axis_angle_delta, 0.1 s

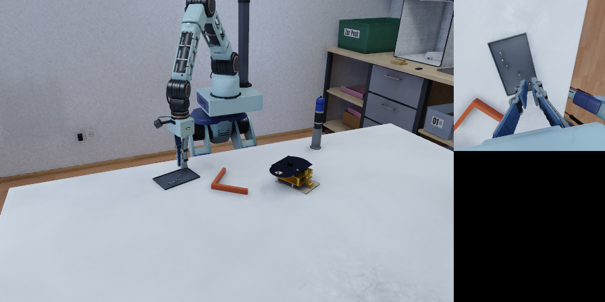R 405 -312 46, -1 -2 -100, -95 -31 2, 12. Base. Camera 1597 -562 663, -85 31 -43, 34 94 -1

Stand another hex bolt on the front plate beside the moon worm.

position: 0.1 0.1 -0.8; gripper: 0.9
base: 0.0 0.0 0.0
